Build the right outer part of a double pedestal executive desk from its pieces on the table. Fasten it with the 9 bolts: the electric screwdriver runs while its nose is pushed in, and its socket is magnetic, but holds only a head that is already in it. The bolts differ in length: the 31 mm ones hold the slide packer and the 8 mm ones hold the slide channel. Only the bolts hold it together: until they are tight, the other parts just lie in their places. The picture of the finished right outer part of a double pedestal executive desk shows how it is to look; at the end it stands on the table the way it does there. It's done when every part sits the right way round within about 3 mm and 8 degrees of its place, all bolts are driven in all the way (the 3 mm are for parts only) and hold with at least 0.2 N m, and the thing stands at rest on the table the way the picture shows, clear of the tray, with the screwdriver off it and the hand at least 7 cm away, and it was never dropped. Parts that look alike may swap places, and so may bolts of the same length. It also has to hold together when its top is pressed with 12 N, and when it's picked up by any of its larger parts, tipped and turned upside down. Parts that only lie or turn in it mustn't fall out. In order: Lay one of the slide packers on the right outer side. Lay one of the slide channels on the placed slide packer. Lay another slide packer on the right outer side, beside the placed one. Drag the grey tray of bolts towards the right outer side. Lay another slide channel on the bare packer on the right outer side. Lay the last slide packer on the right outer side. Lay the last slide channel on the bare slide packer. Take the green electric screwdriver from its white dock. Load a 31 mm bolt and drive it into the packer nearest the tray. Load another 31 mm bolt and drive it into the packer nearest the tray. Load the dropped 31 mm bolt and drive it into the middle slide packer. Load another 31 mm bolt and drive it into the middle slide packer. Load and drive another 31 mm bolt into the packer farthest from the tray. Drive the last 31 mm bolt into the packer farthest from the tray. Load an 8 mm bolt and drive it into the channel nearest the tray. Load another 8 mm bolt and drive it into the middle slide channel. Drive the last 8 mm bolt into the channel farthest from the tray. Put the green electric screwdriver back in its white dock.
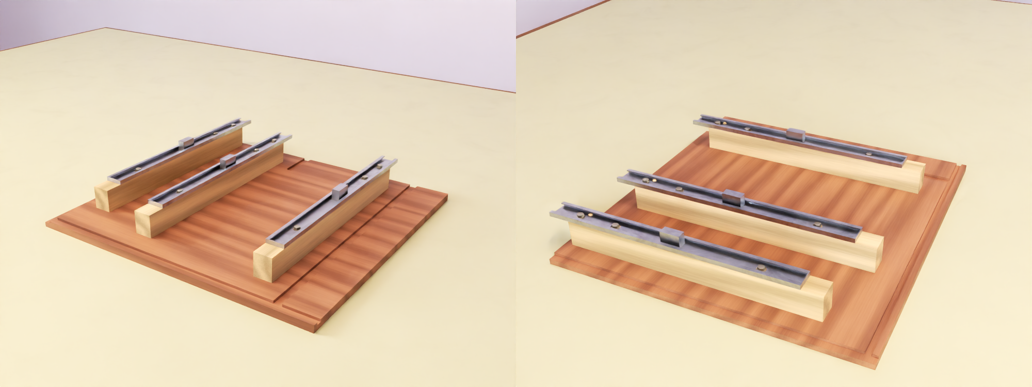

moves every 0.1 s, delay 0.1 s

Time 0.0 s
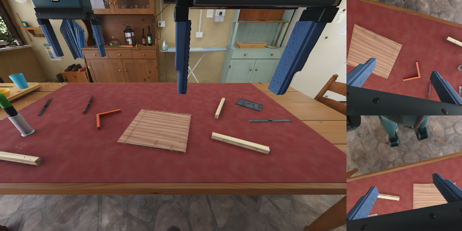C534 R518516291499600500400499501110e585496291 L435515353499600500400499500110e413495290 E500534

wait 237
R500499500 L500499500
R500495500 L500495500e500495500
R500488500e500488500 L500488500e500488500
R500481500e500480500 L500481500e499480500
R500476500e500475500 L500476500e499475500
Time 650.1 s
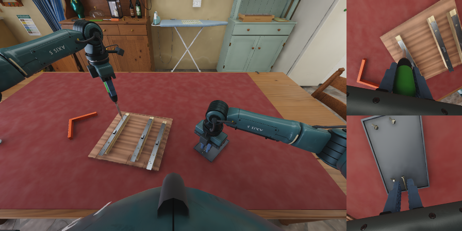C545 R535626329500600501571500429014e601567293 L437580368501600499560499420031e400534302 E500545

hold
hold
hold
hold
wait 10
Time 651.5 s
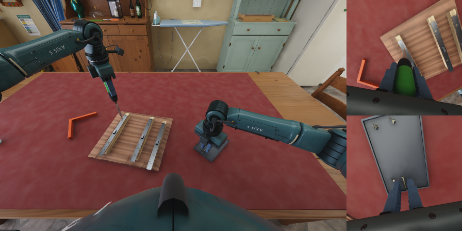C545 R535626329500600501571500429014e601567293 L436580368501600499560499420031e400534302 E500545

hold
hold
hold
hold
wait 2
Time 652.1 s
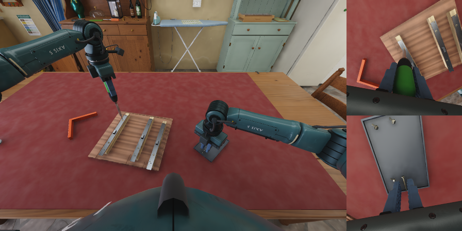C545 R535626329500600501571500429014e601567293 L437580368501600499560499420031e400534302 E500545

L500500499
L500501499
L500502500
hold
L500501500
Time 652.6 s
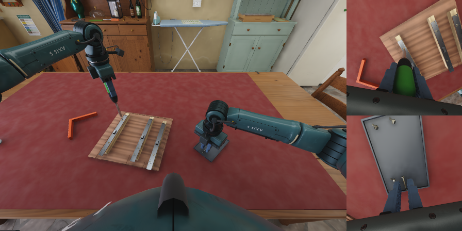C545 R535626329500600501571500429014e601567293 L436581368501600499560499420031e400534302 E500545

L500501500
L500501500
hold
hold
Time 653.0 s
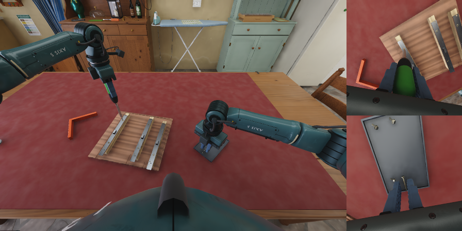C545 R535626329500600501571500429014e601567293 L436581368501600499560499420031e400535302 E500545

hold
hold
L500501500
L500504500
L500506500
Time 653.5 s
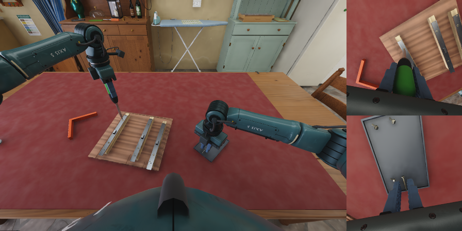C545 R535626329500600501571500429014e601567293 L437582368501600499560499420031e400535302 E500545

L500506499
L500506499
L500506500
L500506500
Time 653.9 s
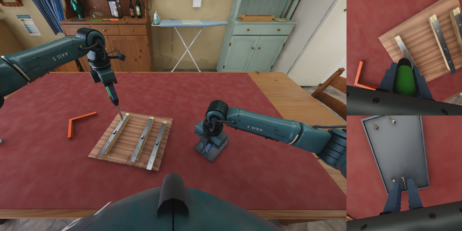C545 R535626329500600501571500429014e601567293 L437585368501600500560499420031e400537302 E500545

L500505500
L500505500
L500505500
L500507500
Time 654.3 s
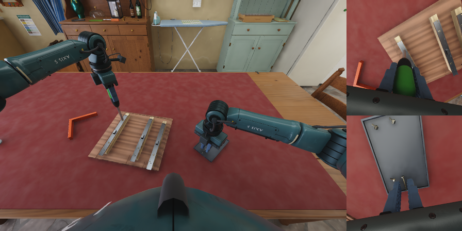C545 R535626329500600501571500429014e601567293 L436587368501600500560499420031e400537302 E500545

L500507500
hold
hold
hold
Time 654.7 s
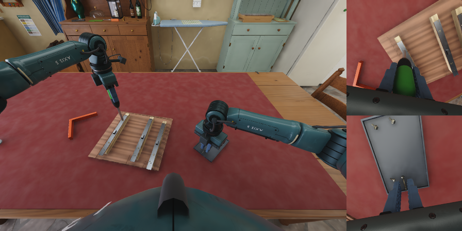C545 R535626329500600501571500429014e601567293 L436588368501600500560499420031e400538302 E500545

hold
Le500509500
L500506500
hold
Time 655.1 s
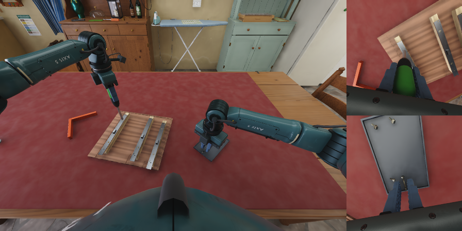C545 R535625329500600501571500429014e601567293 L436586368501600500560499420031e400538302 E500545

hold
L500506500
hold
L500507500
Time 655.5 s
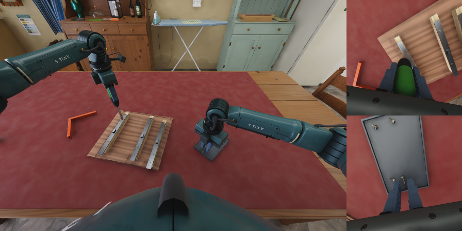C545 R535624329500600501571501429014e601566293 L436586368501600500560499420031e400538302 E500545

hold
hold
hold
L499507500
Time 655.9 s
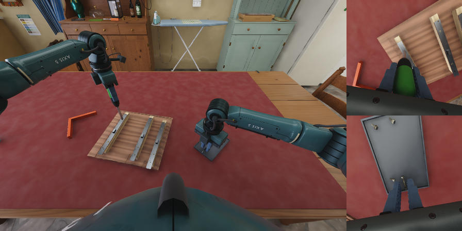C545 R535624329500600501571500429014e601566293 L436586368501600500560499420031e400538302 E500545

hold
hold
hold
hold
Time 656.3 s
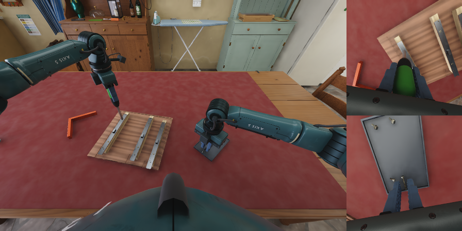C545 R535624329500600501571500429014e601566293 L436587368501600500560499420031e400538302 E500545

L500507500
hold
hold
hold
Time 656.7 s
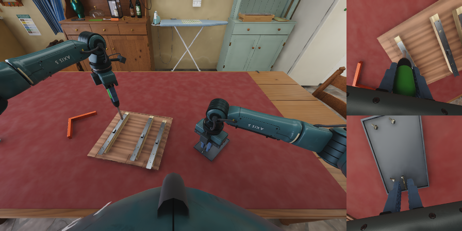C545 R535624329500600501571501429014e601566293 L436587368501600500560499420031e400538302 E500545

hold
L500507500
hold
hold
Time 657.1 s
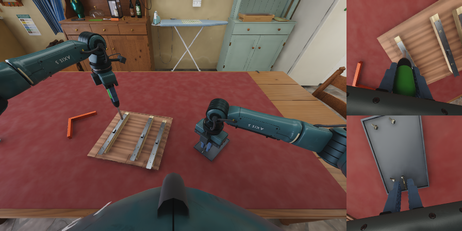C545 R535624329500600501571501429014e601567293 L436587368501600500560499420031e400538302 E500545

hold
hold
L500507500
hold
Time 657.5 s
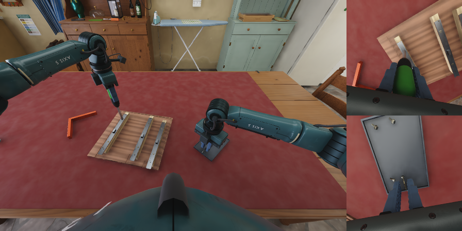C545 R535624329500600501571501429014e601566293 L436587368501600500560499420031e400538302 E500545

hold
hold
L500507500
hold
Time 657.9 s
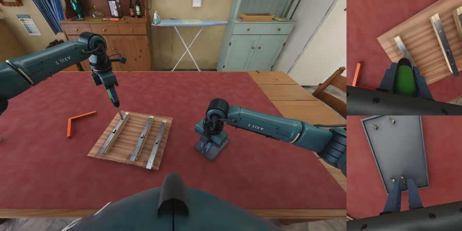C545 R535624329500600501571501429014e601566293 L436587368501600500560499420031e400538302 E500545

R499501500500500500494
R499504500
R498508499 L499507500
R498506499
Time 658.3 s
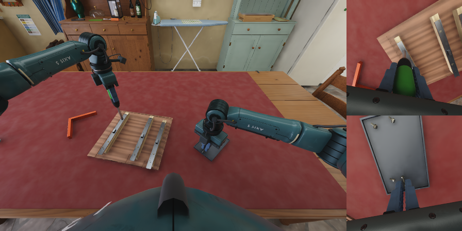C545 R534626329500600501571501429006e601567293 L436587368501600500560499420031e400538302 E500545

hold
hold
L500507500
hold
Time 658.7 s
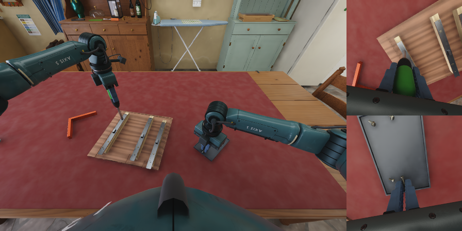C545 R534627329500600501571501429006e600568293 L436588368501600500560499420031e400538302 E500545

R500503501
R500507501
R500508501
R500505500
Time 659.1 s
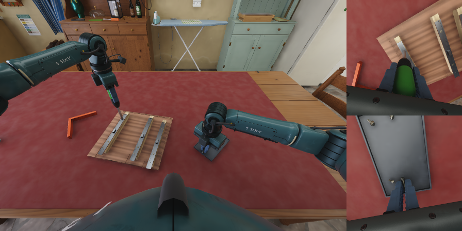C545 R534628329500600501571501429007e600568293 L436588368501600500560499420030e400539302 E500545

R500505500 L499507500
R500504500
hold
R500503500
hold
R500503500500500500493
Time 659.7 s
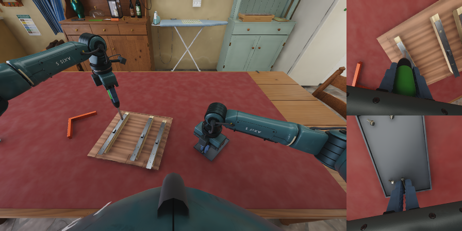C545 R534628329500600501571501429007e600568293 L436588368501600500560499420030e400539302 E500545

hold
hold
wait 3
L499508500
Re497512495
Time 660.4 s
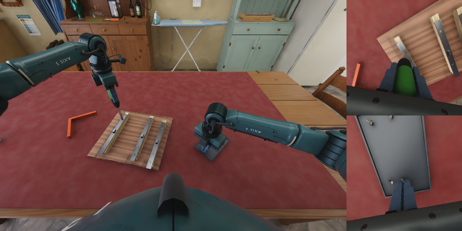C545 R534628329500600501571501429002e600568293 L436588368501600500560499420030e400539302 E500545

L499506500
L499504500
L499501500
L500498500
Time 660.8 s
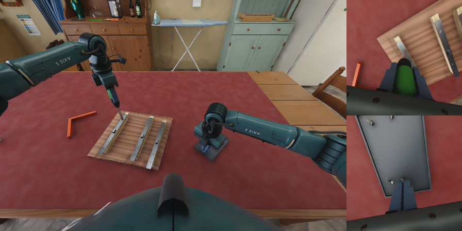C545 R534628329500600501571500430002e600571292 L436587368501600500560499420030e400538302 E500545

L500497500
L499496500
L499494500
L500494500
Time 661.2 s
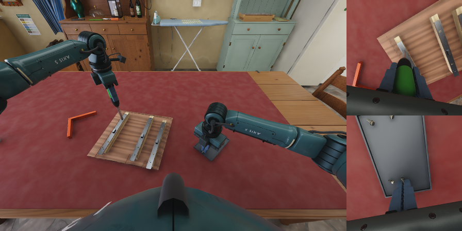C545 R534628328500600501571500430002e600571291 L436586368501600499560499420030e400538302 E500545

hold
hold
hold
hold
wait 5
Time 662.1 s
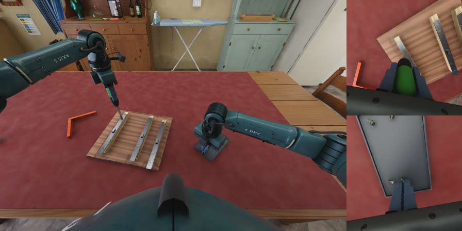C545 R534628329500600501571500429002e600571291 L436586368501600499560499420030e400538302 E500545

hold
L500498500500501500500
L500498500500503500500
L500498500500504500500
hold
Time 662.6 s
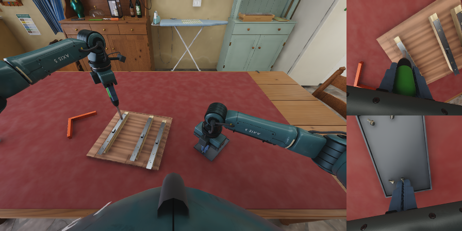C545 R534628329500600501571500429002e600571291 L436586368501600499557499418030e400538302 E500545

L500498500500500500500
L500498500500498500500
L500497500500497500500
L500499500500497500500
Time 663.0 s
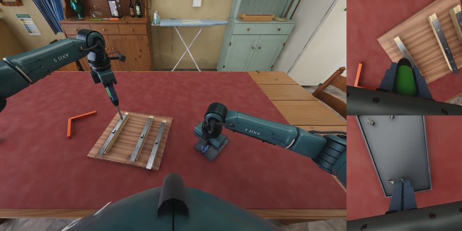C545 R534628329500600501571501429002e600571292 L436585368501600499558499419030e400537302 E500545

L500500500500498500500
hold
hold
hold
Le501508501
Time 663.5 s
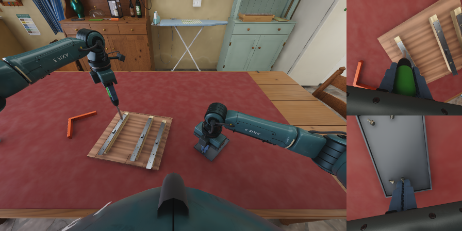C545 R534628329500600501571501429002e600571292 L436585368501600499560499420030e400537302 E500545

Re500501500
Le501503500
hold
hold
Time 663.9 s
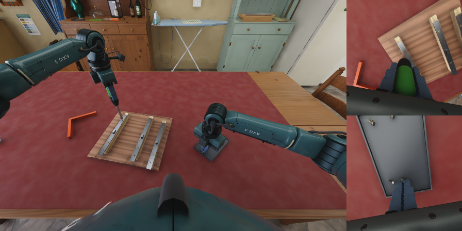C545 R534630329500600501571501429002e600571292 L436586368501600499560499420030e400541302 E500545

hold
hold
hold
hold
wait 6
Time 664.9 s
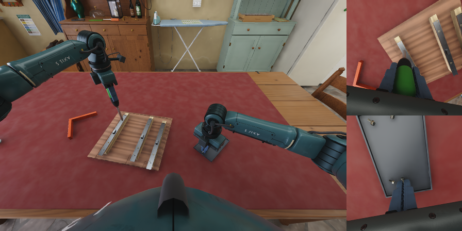C545 R534629329500600501571501429002e600571291 L436586368501600499560499420030e400541302 E500545

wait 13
R500501500 L500498500
R500498500 L500496501
R500493500500499501500 L500493501
R500487500501496503500 L500491500
R498484500501491505500 L501490499
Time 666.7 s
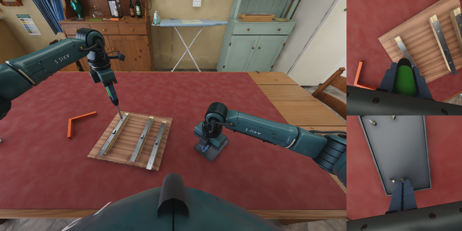C545 R534626329498600502573503432002e601570291 L436584368501600499560499420030e401540302 E500545

R496484500502486509500 L501492499
R495485500503481512500 L502492499500499500500
R494488499504477515500 L504489498500498500500
R492489499505476516500 L509484495500496500500
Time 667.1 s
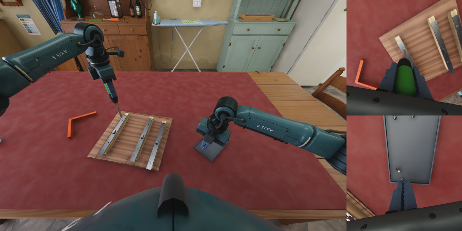C545 R532620329480598503587519455002e607568288 L437580367501600499561499421030e401538302 E500545

R492489499506476516500 L514479491500494500500
R492489499508475516500 L519476488500492500500
R491489499510476516500 L524474485500490500500
R490490499512477516500 L529474482500490500500e506482502
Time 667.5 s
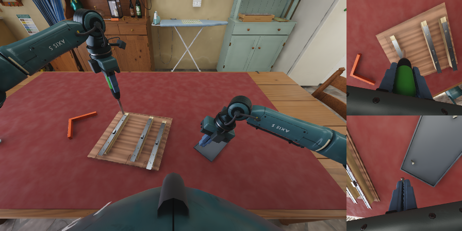C545 R528615328457590502590543492002e612567282 L445570362501600500570499429030e402534303 E500545

R490490499513478516500e509502487 L532477481500490501500e506476502
R490490498514479516500 L533481479499489500500e508478502
R490491499515480516500 L535484479499489500500
R489493498516481516500 L535488479499490500500
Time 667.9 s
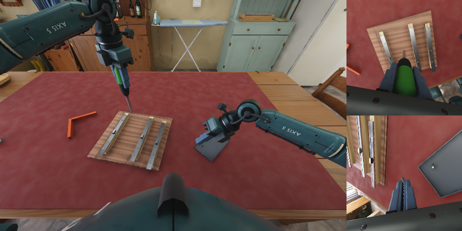C545 R523610328436577502573561531002e615569277 L460561353500600499581499441030e406525304 E500545

R489492499518482516500 L537489478500490500500e513483504
R488493498519483516500 L536491477500489500500
R487494498520484516500 L537491477500489500500
R487495498521485516500 L538493477500489500500e520490505
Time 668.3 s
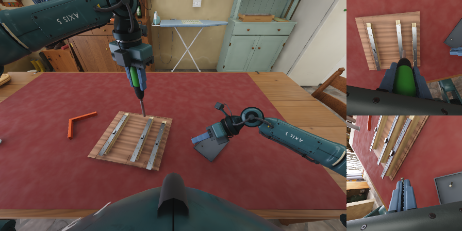C545 R518608327419558502546561565002e615574272 L476558343500600500589500455030e413520307 E500545

R488494498523487516500 L537494477500489500500
R488494497523488516500 L537494477500490500500
R488495498523489516500 L537495477500490500500
R488495498524491516500 L536497478500490500500
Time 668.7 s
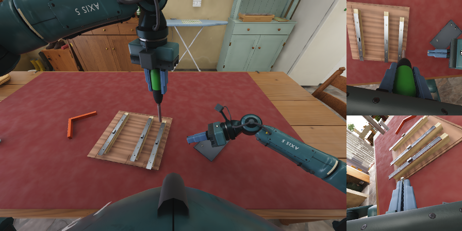C545 R512605326407536502518542589002e612582267 L493555333500600500595500470030e423515309 E500545

R489495498525493516500 L534498480500491499500
R490496498523494515500 L529499483500492499500
R491496498520496513500 L522503487500493500500
R493496498516497510500 L514506492500496500500
